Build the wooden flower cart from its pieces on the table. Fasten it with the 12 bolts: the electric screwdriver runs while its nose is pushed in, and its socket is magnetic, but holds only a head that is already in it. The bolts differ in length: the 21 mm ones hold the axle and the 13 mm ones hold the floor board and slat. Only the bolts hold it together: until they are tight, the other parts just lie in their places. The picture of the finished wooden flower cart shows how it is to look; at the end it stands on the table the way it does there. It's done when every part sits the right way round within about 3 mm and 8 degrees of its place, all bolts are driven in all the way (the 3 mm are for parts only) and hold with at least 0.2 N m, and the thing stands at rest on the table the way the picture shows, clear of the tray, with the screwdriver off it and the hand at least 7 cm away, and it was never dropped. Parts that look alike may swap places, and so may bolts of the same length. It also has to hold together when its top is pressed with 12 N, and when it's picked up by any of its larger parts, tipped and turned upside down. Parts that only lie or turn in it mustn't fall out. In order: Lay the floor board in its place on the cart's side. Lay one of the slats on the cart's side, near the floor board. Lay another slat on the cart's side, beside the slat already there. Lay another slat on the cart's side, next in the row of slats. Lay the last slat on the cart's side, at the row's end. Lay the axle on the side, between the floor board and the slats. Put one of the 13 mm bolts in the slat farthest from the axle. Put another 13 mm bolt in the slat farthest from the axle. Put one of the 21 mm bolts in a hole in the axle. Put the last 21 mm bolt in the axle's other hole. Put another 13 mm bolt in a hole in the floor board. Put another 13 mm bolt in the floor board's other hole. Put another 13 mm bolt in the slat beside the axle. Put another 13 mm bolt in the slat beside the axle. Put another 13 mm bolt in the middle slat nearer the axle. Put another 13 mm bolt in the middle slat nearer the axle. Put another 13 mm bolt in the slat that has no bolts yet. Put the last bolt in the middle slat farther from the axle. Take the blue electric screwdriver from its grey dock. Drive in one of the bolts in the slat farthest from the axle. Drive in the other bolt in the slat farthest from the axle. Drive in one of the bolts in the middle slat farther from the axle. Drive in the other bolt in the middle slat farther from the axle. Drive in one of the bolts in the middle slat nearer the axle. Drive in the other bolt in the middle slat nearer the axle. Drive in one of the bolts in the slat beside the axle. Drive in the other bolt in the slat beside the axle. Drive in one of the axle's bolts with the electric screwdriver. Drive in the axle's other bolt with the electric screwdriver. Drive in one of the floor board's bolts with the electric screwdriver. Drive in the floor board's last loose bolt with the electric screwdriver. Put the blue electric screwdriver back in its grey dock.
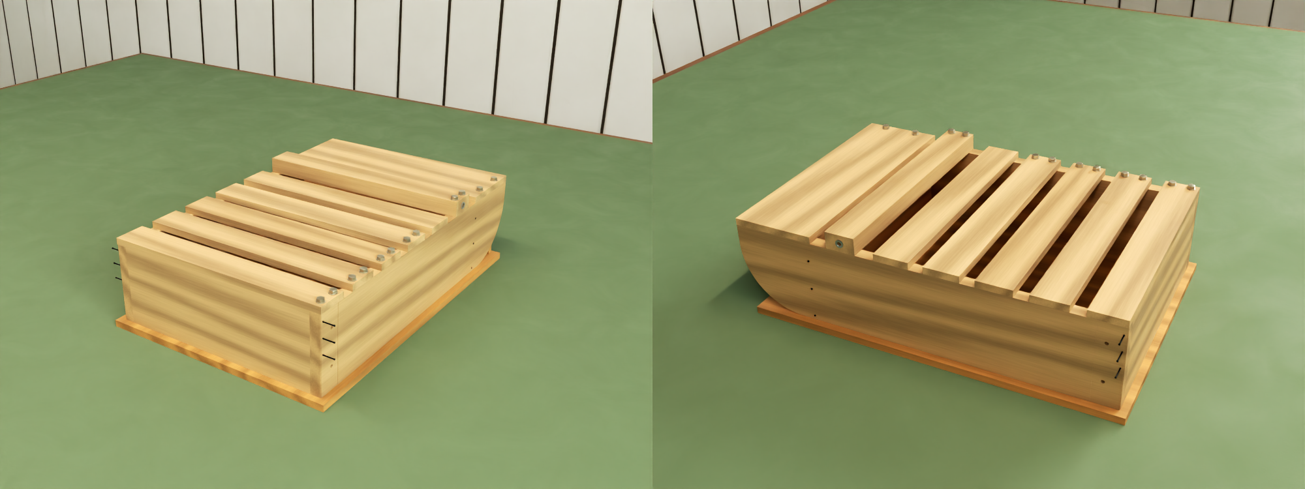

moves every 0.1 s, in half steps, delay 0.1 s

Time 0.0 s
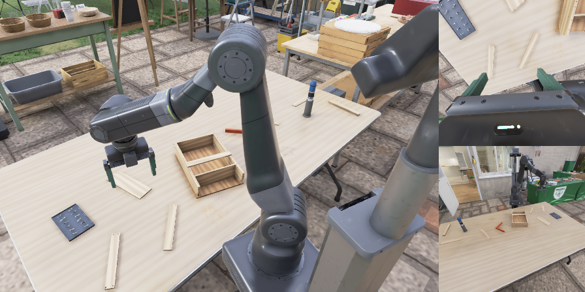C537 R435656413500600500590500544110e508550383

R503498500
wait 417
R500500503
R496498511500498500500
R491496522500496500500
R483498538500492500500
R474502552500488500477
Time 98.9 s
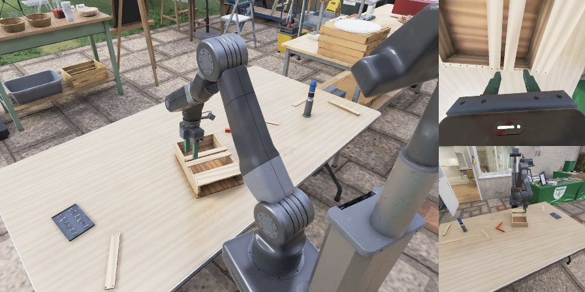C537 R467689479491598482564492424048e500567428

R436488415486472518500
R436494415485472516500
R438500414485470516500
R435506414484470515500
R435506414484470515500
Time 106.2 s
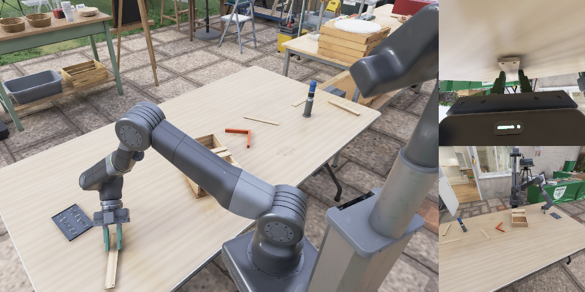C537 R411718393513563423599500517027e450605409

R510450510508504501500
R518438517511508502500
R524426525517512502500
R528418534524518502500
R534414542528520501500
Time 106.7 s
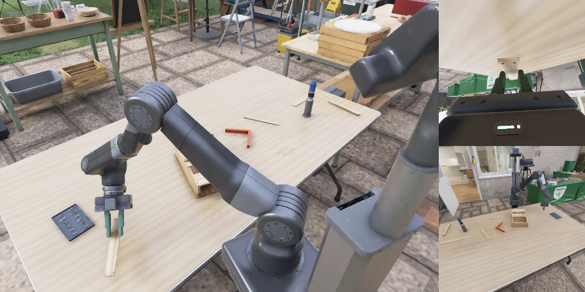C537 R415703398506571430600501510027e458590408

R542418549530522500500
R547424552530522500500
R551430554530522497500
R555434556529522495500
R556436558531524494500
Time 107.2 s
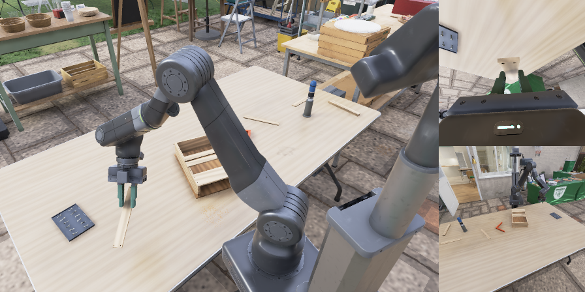C537 R426682412494587452599500489027e481566403

R557438562531524494500
R559440565531522491500
R563444567530522490500
R567446569530522490500
R569448571529522488500
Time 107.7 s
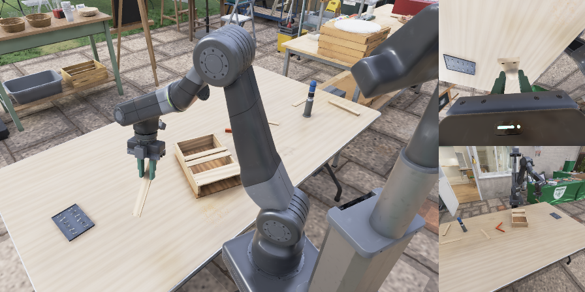C537 R441667430492597479595501468027e502554396

R573450573529524485500
R574454574529524485500
R574460574528522484500
R574466577527522482500
R573470580527524482500
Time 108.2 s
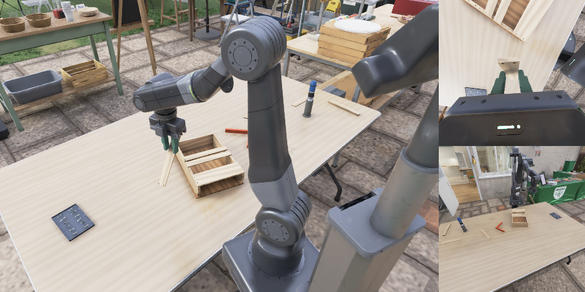C537 R460654449502600505586501448027e516549392

R575472579527524479500
R581476577526524478500
R582484576523524478500
R580488575523522478500
R580494575522522476500
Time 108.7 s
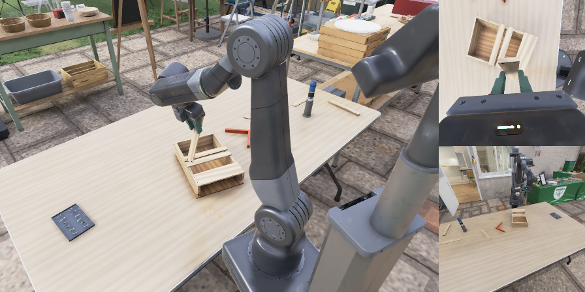C537 R481648470523594524572500431027e519548394

R584500574522524476500
R585508576521524474500
R581514577519522473500
R575524576517522472500
R571534567517522472500
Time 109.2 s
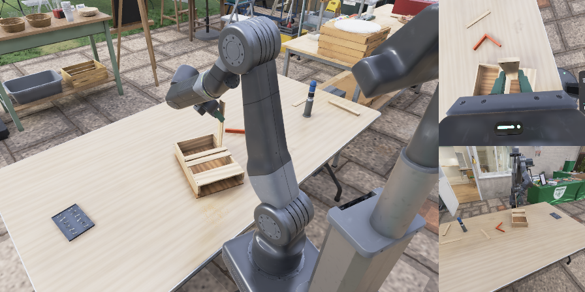C537 R502650491549581533556500417027e515552405

R562546556515520474500
R551558541512518479500
R535566529508514484500
R515572516506508488500
R499576506504504492500
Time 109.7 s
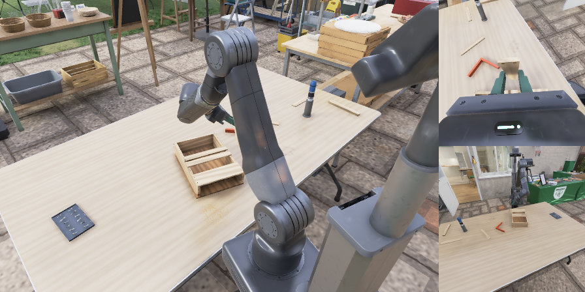C537 R515664503568566531542500409027e506562424

R489576496
R487570492
R487562492
R488550494
R489536496
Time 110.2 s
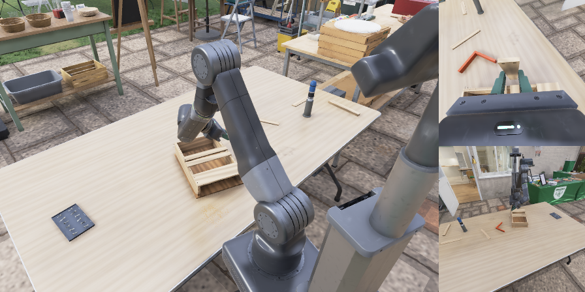C537 R511684503570564531541500409027e496574436

R495522496
R498514497
hold
R500502497
hold
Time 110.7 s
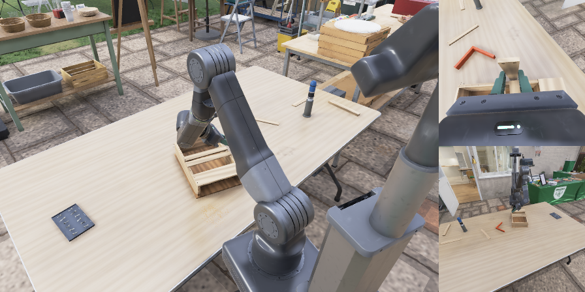C537 R510688502570564531541500409027e494576437

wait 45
R498500494500502500500
R496502491
R494504492
R495506494
R498506497
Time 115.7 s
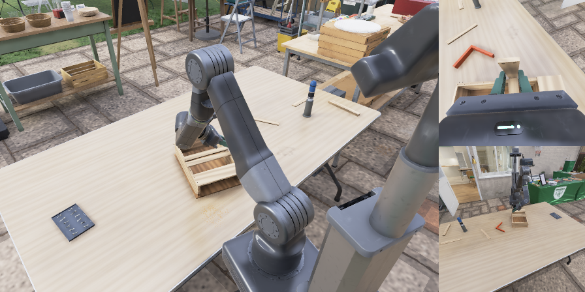C537 R509689501570564531540500408027e493577437

R498506497
R499506498
R499504498
R502504499
R502498499
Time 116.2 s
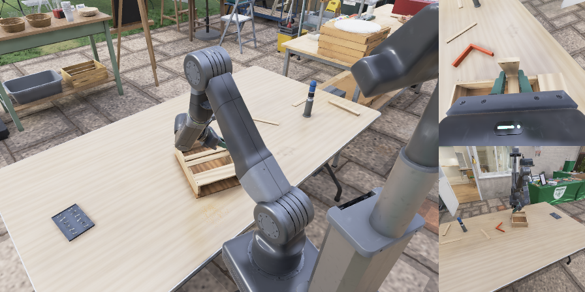C537 R508690501570564531540500408027e492578437

hold
hold
hold
hold
hold
hold
R502500499500500500521
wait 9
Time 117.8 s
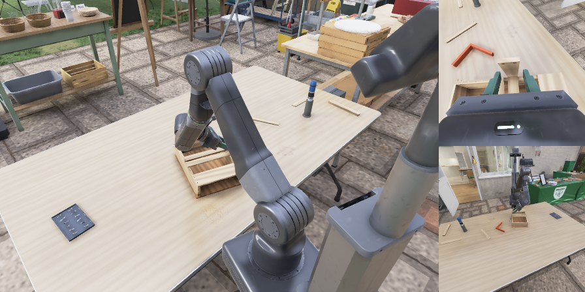C537 R508690501570564531540500408048e492578437

R500498497
R496492495
R492484493500500503500
R488474494499500506500
R486464491497502510500
R481454492492500516500
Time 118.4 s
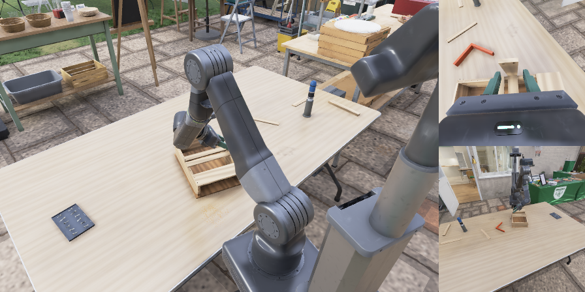C537 R506687500568566530540501408048e493574434

R477448492489500526500
R485450494485500536500
R496456495481500544500
R507460502479500551500
R512464506478500554500
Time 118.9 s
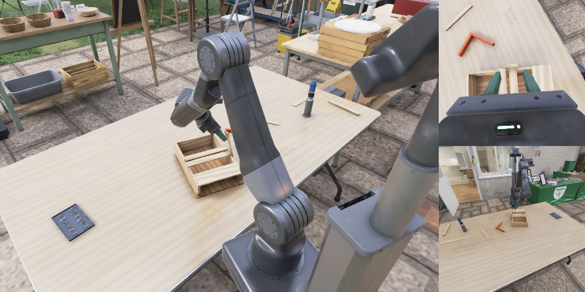C537 R503675498549585521540500408048e504564425

R520472507478502554500
R528482507477500552500
R532490509477500552500
R533496510478500554500
R534506512478500554500
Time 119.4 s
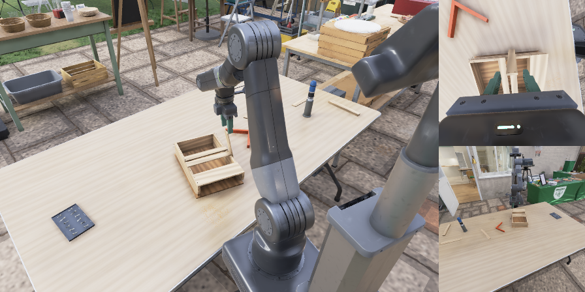C537 R509669501497600499539500408048e524558427

R534514512478500554500
R533520510477500555500
R529526508477500555500
R526534508478500554500
R523540508477500552500
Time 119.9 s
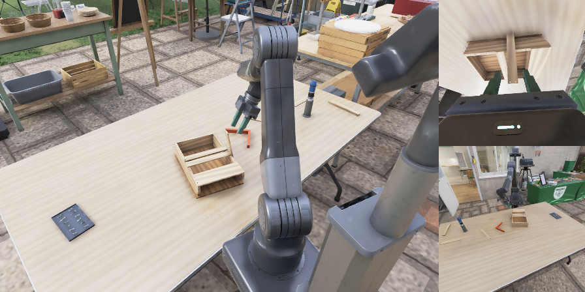C537 R518674504450584479539501408048e539569445

R519544506477500552500
R515548504478500554500
R508550501478500554500
R503550500479500551500
R499544498483500543500
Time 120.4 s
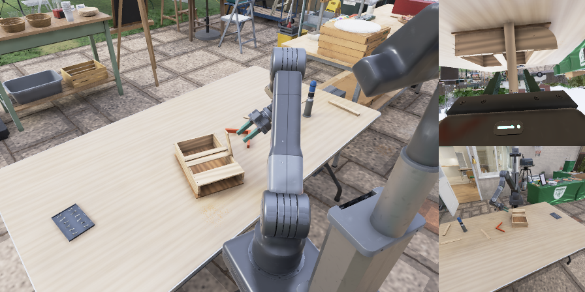C537 R522686506420550466539500408048e551588463

R498534497487500535500
R496522495489500526500
R498514497494500515500
R498506497498502507500
hold
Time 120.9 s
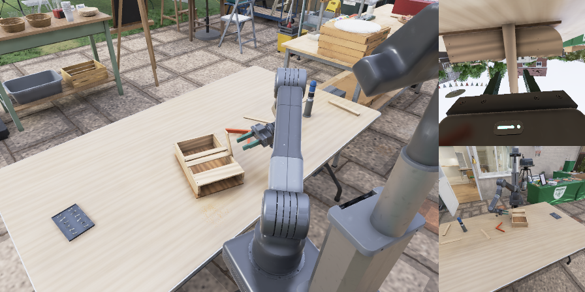C537 R521694506410520461540500408048e557607474

R500498497500500500500
hold
hold
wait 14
R494500495
R490500493502500496500
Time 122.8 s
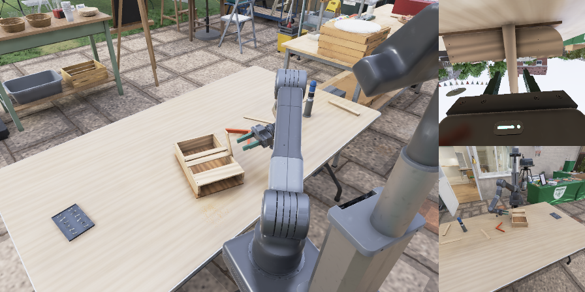C537 R521695506410519462539500408048e557608474

R482500489
R474500485500500497500
R468504484
R469502486
R476502488
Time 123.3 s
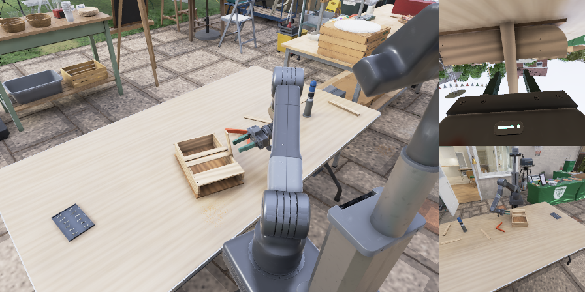C537 R515696503410521462539500408048e553605473

R483502490
R487504492
R489502496
R493500498
hold
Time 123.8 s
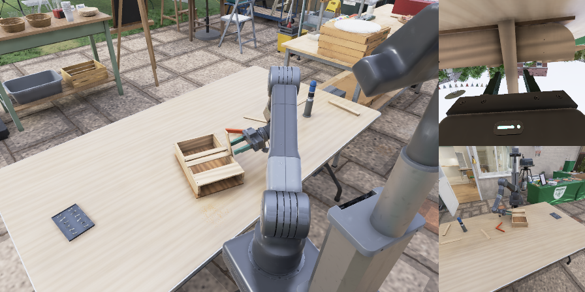C537 R511696502410521462539500408048e551605474

R500500497500500500460
R500500497500500500460
R499498498500500500460
hold
R499498498500500500464
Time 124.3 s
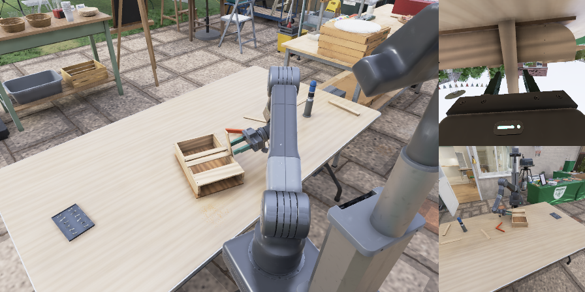C537 R511697502410521462539500408036e551605474

hold
hold
hold
hold
hold
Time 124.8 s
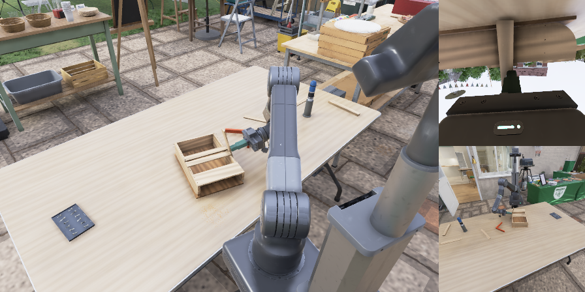C537 R511697502410521462539500408000e551605474

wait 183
R500498497
R504496499
R507494502500500500540
R509494508502500499540
R507496510502500499540
R507496510500500500540
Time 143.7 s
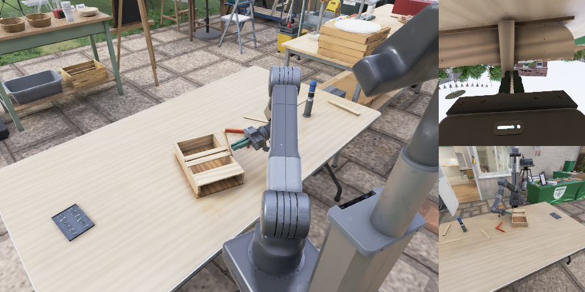C537 R513696503410522462539500408017e552605474

R505496506500500500524
hold
hold
hold
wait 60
R496500498496502498500
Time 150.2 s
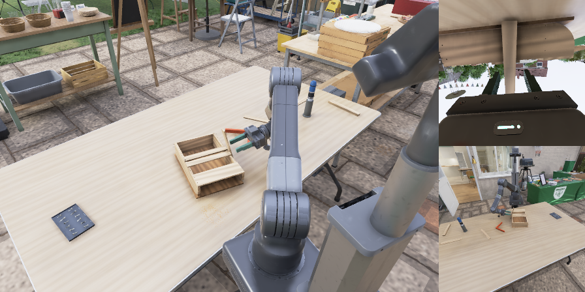C537 R514695505410522462539500408051e552606474

R490500497494502495500
R485502496492500493500
R483504498492500493500
R483504498494502495500
R488502497
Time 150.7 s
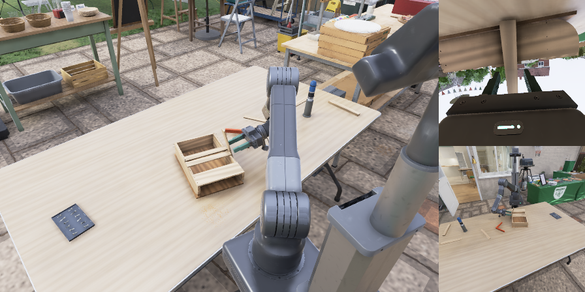C537 R511696505411523461538492408051e550606474

R491498494499500498500
hold
R498498497
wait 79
R499498496500500500460
R499498496500500500460
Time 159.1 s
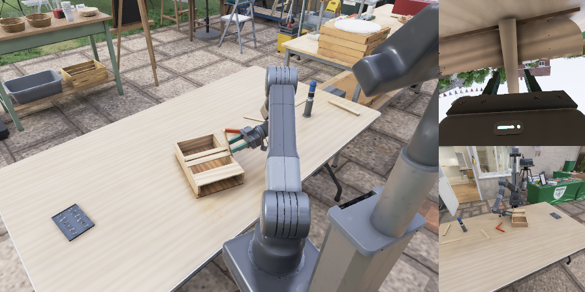C537 R509697504411524461538491408051e549605474

R499498498500500500460
R499498498500500500460
hold
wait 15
R502498499
R503494500
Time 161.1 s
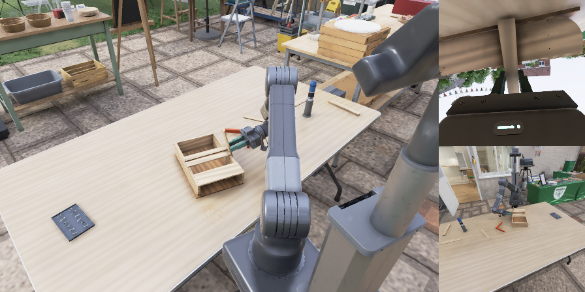C537 R509697504411524461538491408027e549605474

R507486502
R515474504
R523464508
R526454511502500499500
R521450512502498493500
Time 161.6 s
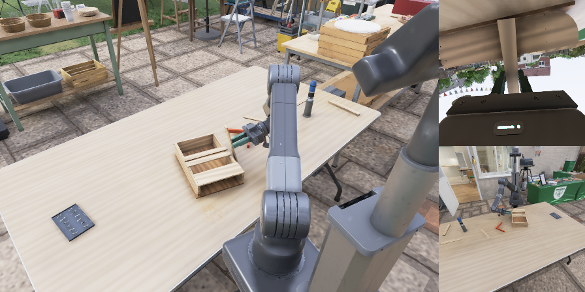C537 R513692506411524461538491408027e551603472

R510450510506498485500
R492454506509498476500
R472460503513496465500
R456466501516494458500
R444472502519494453500
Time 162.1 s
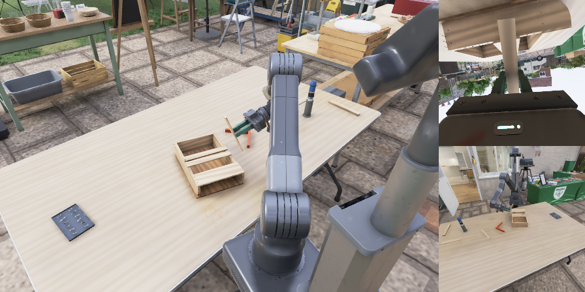C537 R513680509417541462538490408027e547590464

R438482504521494449500
R432494503520494447500
R431508502520492447500
R433518501521492449500
R439526499521494449500
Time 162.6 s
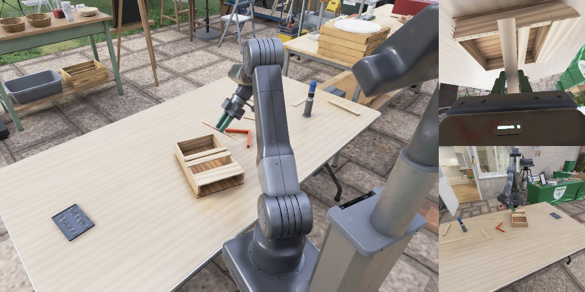C537 R495678510452583470539489409027e523575450

R443536498521494449500
R450546497521494452500
R460552497519494458500
R472552499516494465500
R482550499512496473500
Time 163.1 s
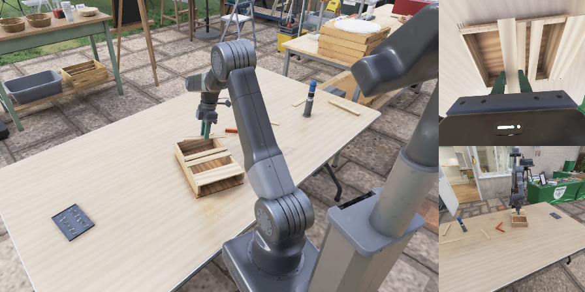C537 R482687510490598484540489409027e507576445

R490544497507498482500
R496534498
R500522500
R502512499500500500500
R500506497
